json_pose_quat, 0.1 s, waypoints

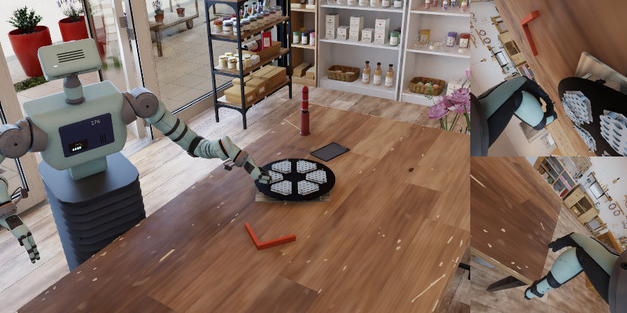R 454 -319 149, 1 0 -100, 98 17 1, 81, tips 13 -11 103, 18 87 105, 3 89 105. L 512 513 88, 22 85 -48, -93 33 16, 0, tips 14 -35 90, 16 -45 91, 6 -37 57. Base. Camera 1715 -383 1007, -74 46 -48, 56 83 -7
{"right": {"position": [0.454, -0.319, 0.149], "rotation": [0.002, 0.643, 0.766, 0.003], "gripper": 0.081, "thumb": [0.013, -0.011, 0.103], "index": [0.018, 0.087, 0.105], "middle": [0.003, 0.089, 0.105]}, "left": {"position": [0.512, 0.513, 0.088], "rotation": [0.371, -0.461, 0.727, 0.348], "gripper": 0.000, "thumb": [0.014, -0.035, 0.090], "index": [0.016, -0.045, 0.091], "middle": [0.006, -0.037, 0.057]}, "base": [0.000, 0.000, 0.000]}

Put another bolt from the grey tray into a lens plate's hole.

{"right": {"index": [0.018, 0.089, 0.104]}, "left": {"position": [0.512, 0.514, 0.088], "rotation": [0.371, -0.463, 0.727, 0.346], "thumb": [0.014, -0.036, 0.089], "index": [0.016, -0.044, 0.090], "middle": [0.006, -0.037, 0.056]}, "base": [0.000, -0.001, 0.000]}
